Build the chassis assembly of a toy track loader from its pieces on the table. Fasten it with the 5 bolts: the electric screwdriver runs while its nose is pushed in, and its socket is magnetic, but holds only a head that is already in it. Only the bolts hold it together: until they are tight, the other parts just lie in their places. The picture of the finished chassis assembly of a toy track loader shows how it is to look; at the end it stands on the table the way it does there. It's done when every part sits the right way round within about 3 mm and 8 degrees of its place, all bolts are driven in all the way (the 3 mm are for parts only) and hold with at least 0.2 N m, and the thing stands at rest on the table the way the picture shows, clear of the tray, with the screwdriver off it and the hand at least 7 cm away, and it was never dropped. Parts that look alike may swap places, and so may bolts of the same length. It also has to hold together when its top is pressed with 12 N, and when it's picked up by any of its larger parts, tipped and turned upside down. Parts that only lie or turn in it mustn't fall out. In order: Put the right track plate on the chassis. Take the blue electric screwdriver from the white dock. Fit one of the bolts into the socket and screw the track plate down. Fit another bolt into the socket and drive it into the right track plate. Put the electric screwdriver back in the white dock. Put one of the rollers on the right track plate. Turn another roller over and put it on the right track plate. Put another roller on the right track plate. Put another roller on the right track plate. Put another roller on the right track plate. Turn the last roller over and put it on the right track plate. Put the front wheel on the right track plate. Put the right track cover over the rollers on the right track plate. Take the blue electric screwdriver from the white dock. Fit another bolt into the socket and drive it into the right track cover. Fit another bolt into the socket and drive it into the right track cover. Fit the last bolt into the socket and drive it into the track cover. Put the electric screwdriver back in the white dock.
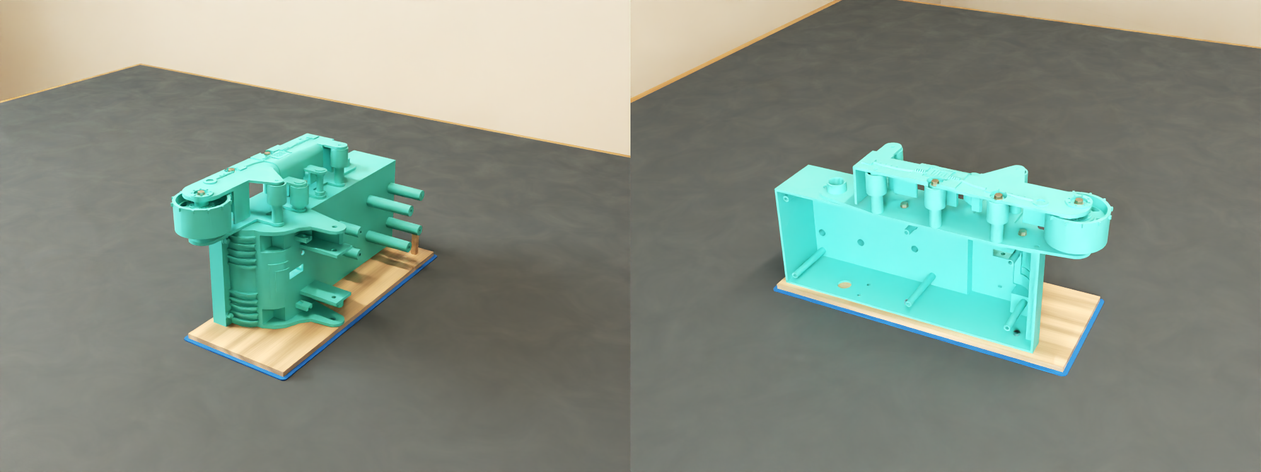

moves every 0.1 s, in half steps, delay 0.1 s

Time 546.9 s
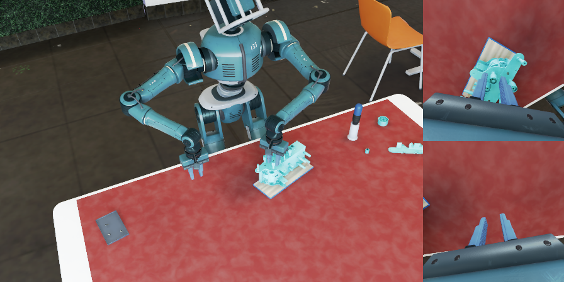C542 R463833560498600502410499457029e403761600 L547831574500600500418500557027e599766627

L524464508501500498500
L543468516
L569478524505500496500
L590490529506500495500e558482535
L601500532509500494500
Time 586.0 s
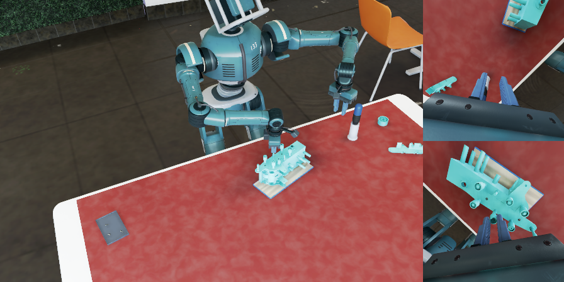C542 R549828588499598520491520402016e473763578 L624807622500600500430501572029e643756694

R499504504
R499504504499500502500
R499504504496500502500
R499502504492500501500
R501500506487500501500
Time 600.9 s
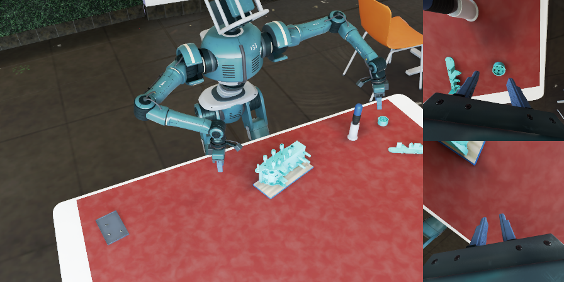C542 R488832568497600500491500400027e420757587 L685836665519598492520504598062e636752727

R465504487 L537592517504528491497
R482502494 L529580511503520492500
L522562507501512496500
L514540501500506497500
L507522498e505504479
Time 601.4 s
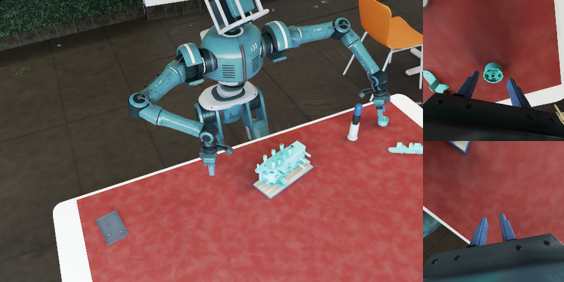C542 R481833565497600500491500400027e413757591 L693856668523597491539499592062e639757719

hold
hold
hold
L500500500
hold
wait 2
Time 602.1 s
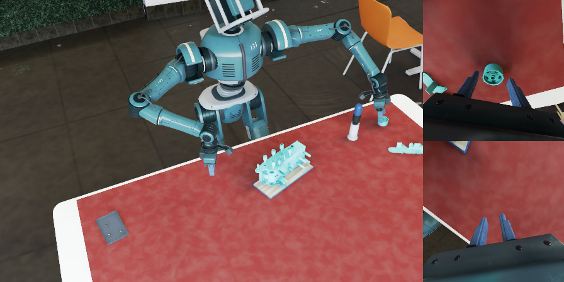C542 R481833565497600500491500400027e414756591 L694857668524597491539499592062e640758717

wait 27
L503504500
L504508498
L507516498
L508522499
L507524498
L506520499
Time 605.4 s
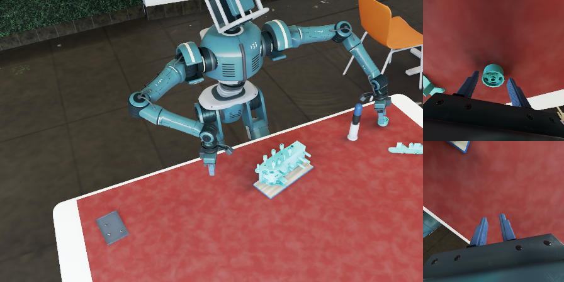C542 R481833565497600500491500400027e414756591 L695861668524597491539499592062e640760714

L504514498
L503508500
hold
hold
L500500500500500500460
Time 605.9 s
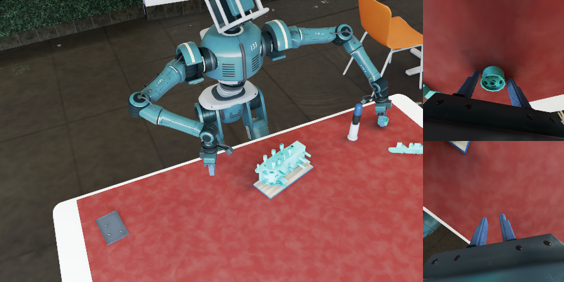C542 R481833565497600500491500400027e414756591 L696864667524597491539499592062e641761712

L500500500500500500460
L500500500500500500460
L500500500502500501490
L500500500502500501490
L498500499500500500490
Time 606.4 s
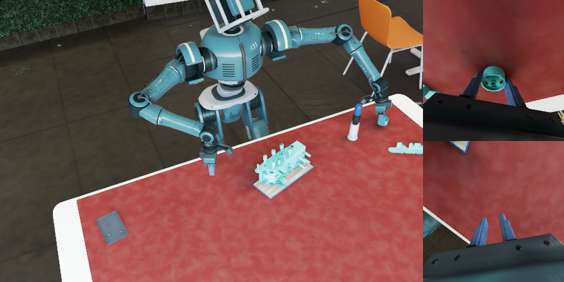C542 R481833565497600500491500400027e414756591 L696864667523597491539499592049e641762712

hold
hold
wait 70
R498500499
R491500496 L500494500
R477500491 L500484500
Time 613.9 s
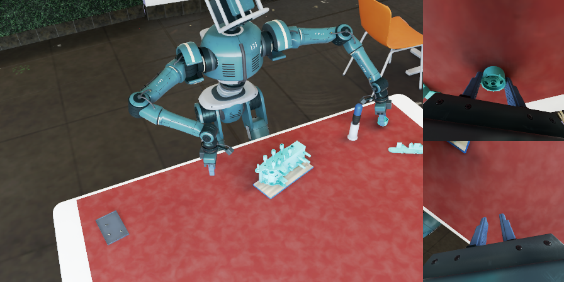C542 R481833565497600500491500400027e413756591 L696864667523597491539499592049e641761712

R453500483 L496464492500502500500
R432500475 L490446483500506500500
R415500467 L482430467500508503500
R406498463 L473420456499512504500
R407498464 L463420446499514504500
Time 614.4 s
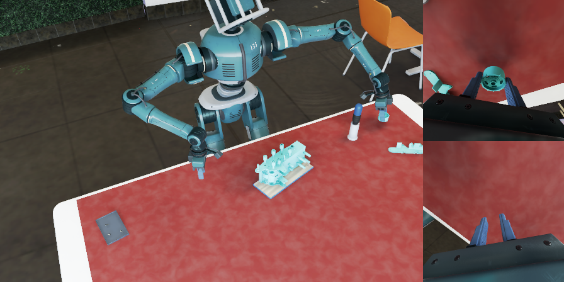C542 R468833560497600500491500400027e406756597 L694853664523597490542499591049e640757716

R416500469 L456424441501514506500
R439500478500500500500 L446428435501514506500
R463500486 L435432433499516504500
R483498493 L428438435499516504500
L427442434499516504500
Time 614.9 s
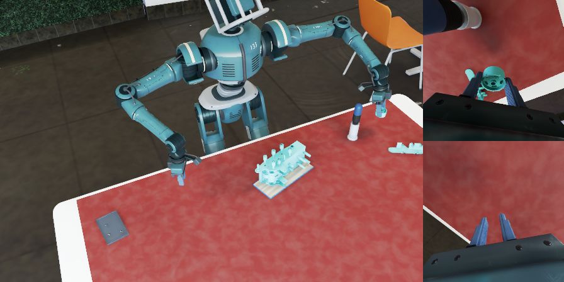C542 R449833553497600500491500400027e398756605 L679831646517598487555501583049e640754718

R500500500 L424448432499516504500
L419454431499516504500
L415460433499514504500
L414464435499514504500
L411468435499516504500e508502451
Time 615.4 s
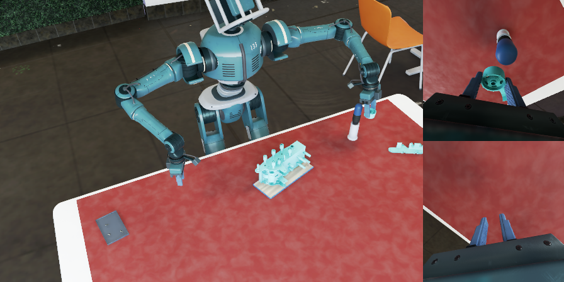C542 R448833553497600500491500400027e398756605 L658819628512598484566504575049e642756710

L407472434499516504500
L406476436498516503500
L404480438496516505500
L405482440496516505500e501502434
L405486440498514503500
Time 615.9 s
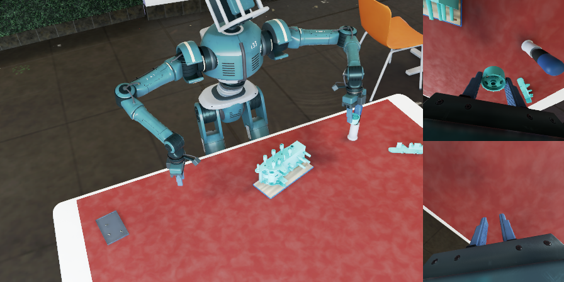C542 R448833553497600500491500400027e398755605 L633812611506598481576508565049e643757694

L405486440498514503500
L403488444498516503500
L400492444498516503500
L399494446498516503500
L397496444495516504500e475502419
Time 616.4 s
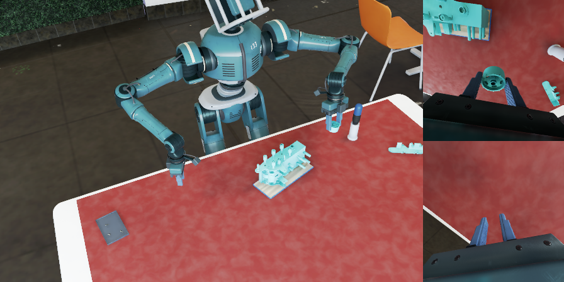C542 R448833553497600500491500400027e398755605 L608809596501598479584511554049e639759673

L397496447495516504500
L395500450495514504500
L394502452498514503500
L395508453496516502500
L397510454496516502500
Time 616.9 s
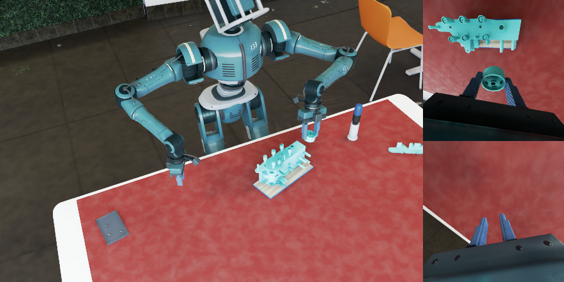C542 R448833553497600500491500400027e398756605 L580809582495597477590514541049e629761651

L396512459495516504500
L392512461495516504500
L392516468495514504500
L392522475495514504500
L397532482493514502500
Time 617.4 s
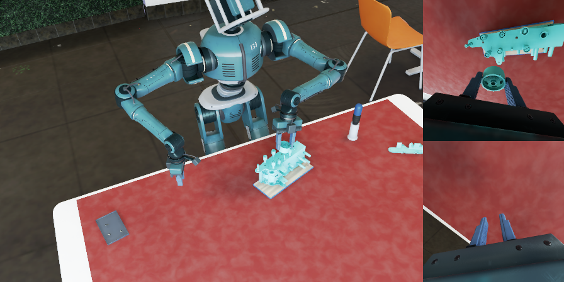C542 R448833553497600500491500400027e398756605 L555812573490596474594518529049e616763637

L406538486494514501500
L424544492496512502500
L445544497499508502500
L470536500499504502500
L489526502
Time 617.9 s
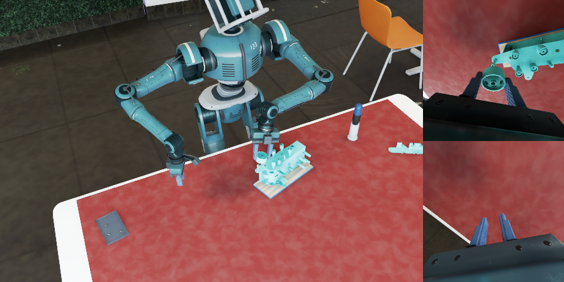C542 R448833553497600500491500400027e398756605 L532822569486595472596520518049e602769629

L500514500
L501508498
hold
L500504500
L502504501
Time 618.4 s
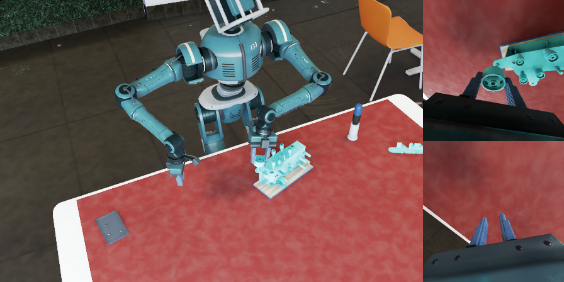C542 R448833553497600500491500400027e398756605 L531826569485595472596520517049e601771629

hold
L500502500
hold
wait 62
L499502502
L499506504
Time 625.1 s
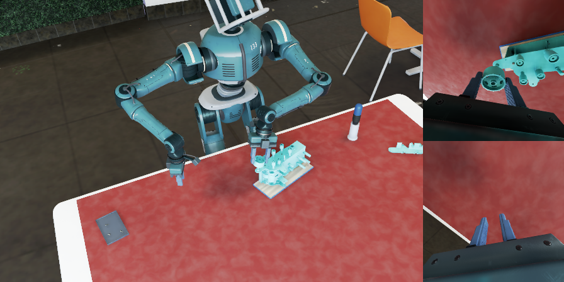C542 R448833553497600500491500400027e398756605 L531827569485595472596520517049e601771629

L500508503
L500506500
L500506500
hold
L500504500
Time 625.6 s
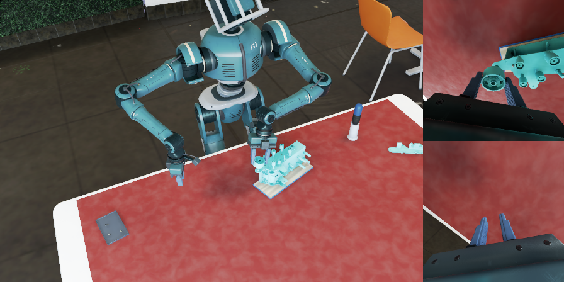C542 R448833553497600500491500400027e398756605 L531829570485595472596520517049e601772629

hold
L497504500500500497500
L496504499502500494500
L496504499503500490500
L496504499504500488500
L496502499502500484500
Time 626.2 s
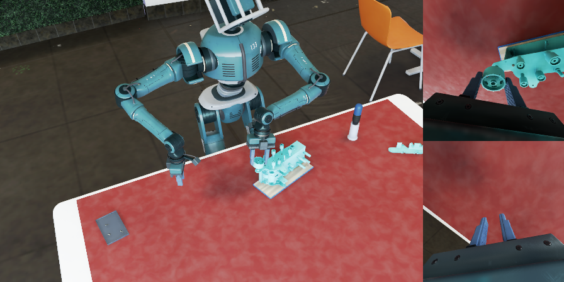C542 R448833553497600500491500400027e398756605 L531829570490596473597515517049e599771628

L497500500503502482500
L497500500503502482500
L498500499503500485500
L500502500501500491500
L502504501
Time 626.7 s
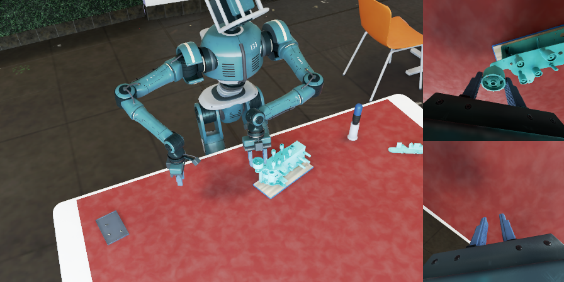C542 R448833553497600500491500400027e398756605 L531829569505597475599499517049e591768624

L500506500
L500510500
L499512502
L499512502
L499510502
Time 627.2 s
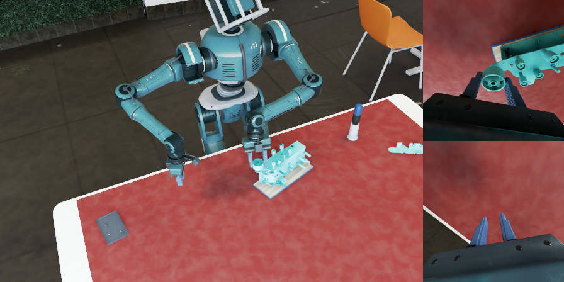C542 R448833553497600500491500400027e398756605 L531832570505597475599500517049e591769624

L499510502
L499512502
L499512502
L499510502
L499508502
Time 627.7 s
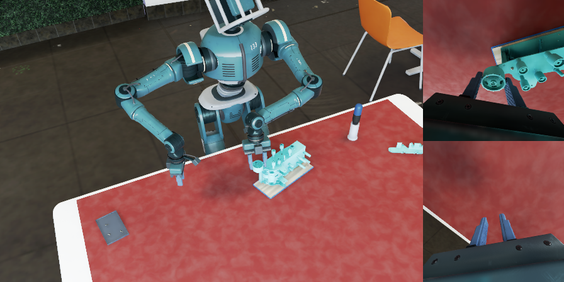C542 R448833553497600500491500400027e398756605 L531834570505597475599500517049e591770624

hold
L499502502
hold
hold
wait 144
L500502500500500500514
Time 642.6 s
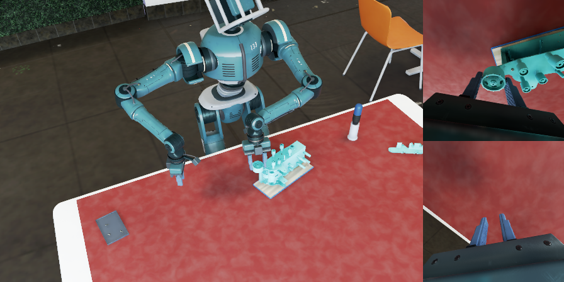C542 R448833553497600500491500400027e398756605 L530835570505597475599499517049e590771624

L500502500500500500511
L500500500
hold
hold
L500494500
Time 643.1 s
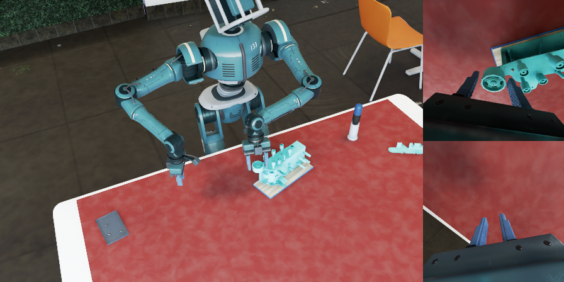C542 R448833553497600500491500400027e398756605 L530835570505597475599499517063e590771624

L500486503
L500472507500498500500
L505462511500496500500
L518462516500486503500
L535466520499474504494
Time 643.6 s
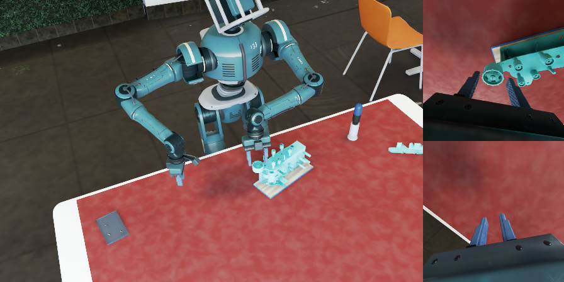C542 R448833553497600500491500400027e398756605 L531829572505597475598500519060e592768624

L554476525500458507500
L572488528499446509493
L584496527497438510500
L592498527496434512496
L593500529496432512500
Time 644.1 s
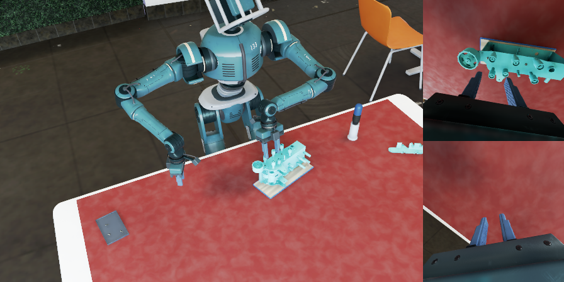C542 R448833553497600500491500400027e398756605 L548824578508597476580508560047e606767630

L593502529497432510496
L590504529497434510500
L589504531496434509496
L591504532493432510500
L592506530493432510496
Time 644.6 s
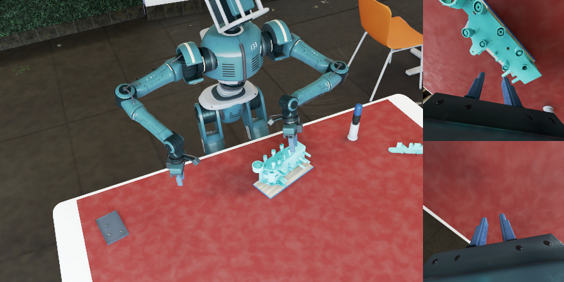C542 R448833553497600500491500400027e398756605 L575825587513597478523519596038e625770648

L594508527493432510500
L593510526493434510496
L593510526493434510500
L593512529491434509496
L593512529491434509500
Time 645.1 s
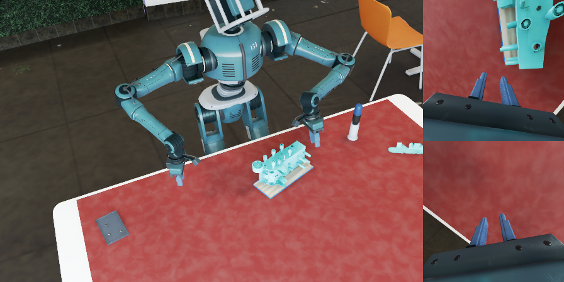C542 R448833553497600500491500400027e398756605 L600828595517597480462525589026e635771666

L592512530490432507496
L593514529490432507500
L591516525490434507496
L589516523490434507500
L589514523488434506500
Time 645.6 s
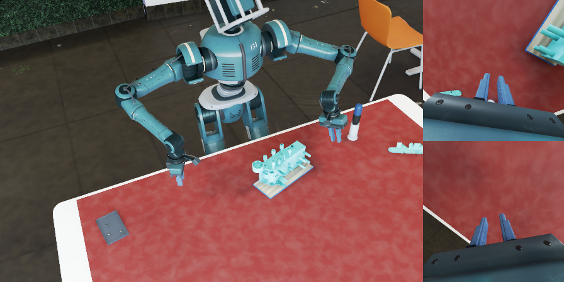C542 R448833553497600500491500400027e398756605 L624831602521596483416527548018e639771681

L589514523488434506500
L589514523486434505500
L588518525486434505500
L587520527486434505503
L588520525486434505500
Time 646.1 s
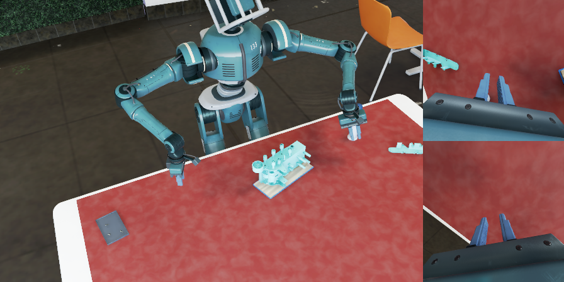C542 R448833553497600500491500400027e398756605 L647836609526596486404524488019e641770690

L589520523484434505500
L589520523484434505495
L591520525483434503500
L591522525483434503500
L591522525483436503500
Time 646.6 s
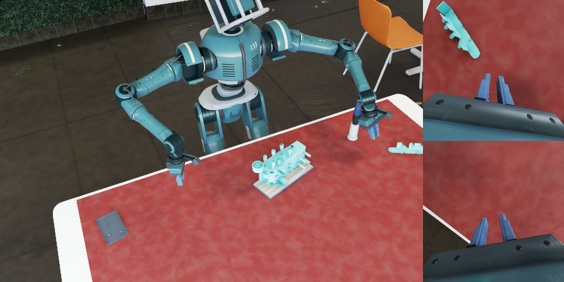C542 R448833553497600500491500400027e398756605 L669841614529595488424516436016e641771693

L591526522483436503500
L589528521482436501500
L583532519482440501500
L574534514484448501500
L557536510489464502500
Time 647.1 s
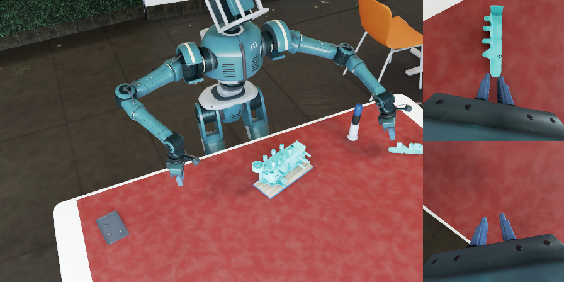C542 R448833553497600500491500400027e398756605 L694849620533594491476499403016e639776688

L541534505493478500500
L522526501497488498500
L508516499
L501508498
L500502500500502500500
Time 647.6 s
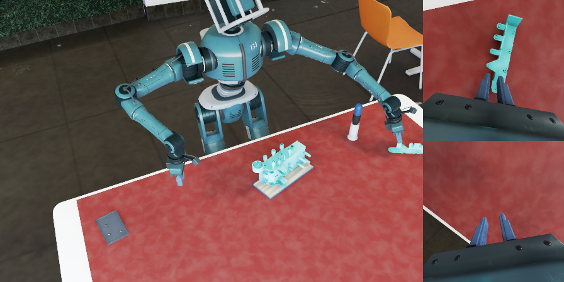C542 R448833553497600500491500400027e398756605 L700855621534594492487496401016e637779682

hold
L500500500
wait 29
L500502497
L501504496
L502510497
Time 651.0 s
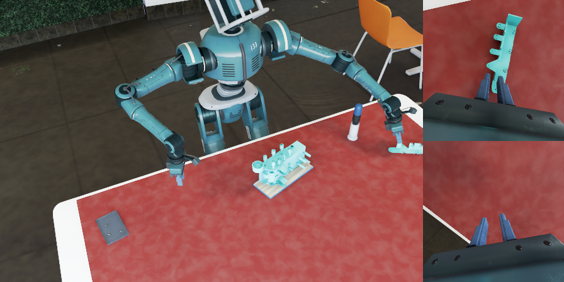C542 R448833553497600500491500400027e398756605 L700855621534594492486496401016e637780682

L504516498
L504520498
L504518498
L504512498
L504506498
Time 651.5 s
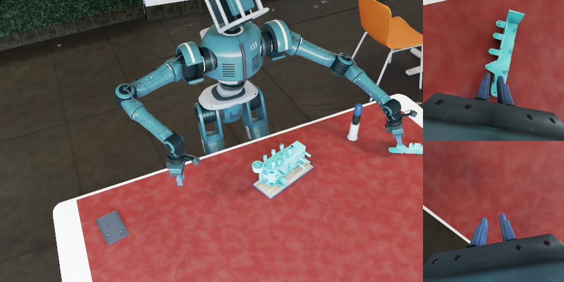C542 R448833553497600500491500400027e398756605 L701860620534594492486496401016e635782678

hold
hold
hold
L502500501500500500484
hold
L500500500
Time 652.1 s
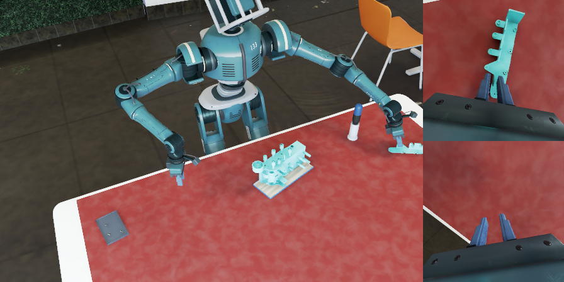C542 R448833553497600500491500400027e398756605 L701860620534594492486496401012e635782677

hold
hold
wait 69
R504498501501500498500 L500498500
R514494505504500495500 L498492499
R532490511505498489505 L497480500499502502500
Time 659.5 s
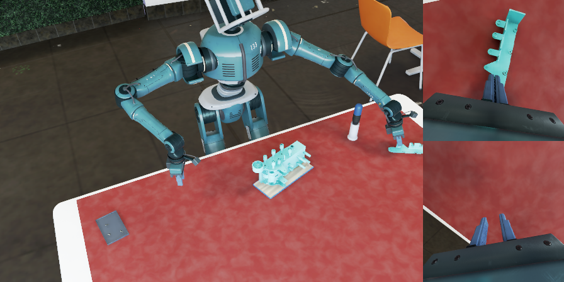C542 R449833553498600501491500400027e398756605 L701860620534594491486496401001e635782677

R556482519510496483500 L493460500496508505500
R577474527515494476504 L485438497491516509500
R594466534520492470500e517494480 L471420492485528514500
R602460537520492465506 L460408490481536519500
R606454538519492464500 L450402491476542522500
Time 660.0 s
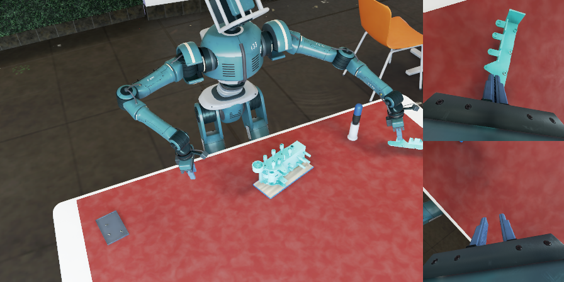C542 R465828558515598512496512401030e401755602 L698848619527595482475489404001e639776687

R606454538519494464503 L437406491472546522500
R607454536522494464500 L425406494469548519500
R606456535520494463500e530504472 L416410496467548518500
R606458535517492463500 L409418493465546517500
R604458537517494463504 L403428494464544516500
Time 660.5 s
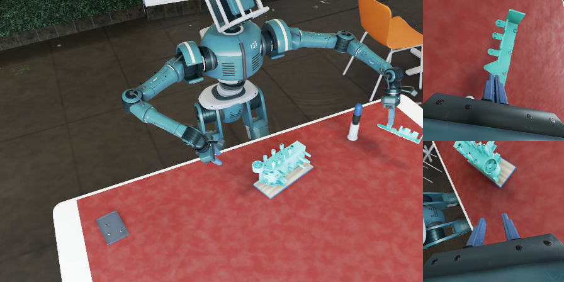C542 R494816568544585530510529405036e407756596 L680823617497589454444461427001e641765705

R603456536518494461500 L396434496461542513500
R600456536517494463500 L391442497459542512500
R600454536517496463500e541522475 L385448495456540513500
R603456536517496463500 L382456495453538510500
R603458536516496462500 L381464497451534509500e490472527
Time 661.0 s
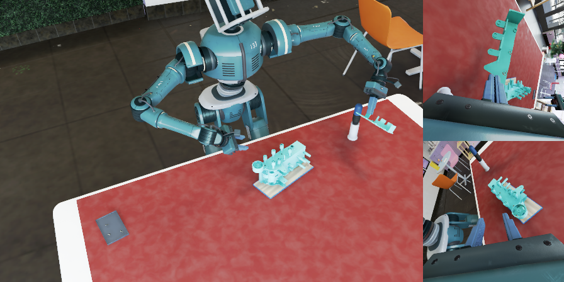C542 R521804578566560545526538411040e417761589 L651806615466567434429435471001e639753719

R600458536516498462505e551542481 L382470498451532509500
R598458535516498462500 L385478498450530508500
R598456535516498462500 L386482496446528505500
R599460538517498460497 L385494495446526505500
R594458537516500462500 L388498495446522505500
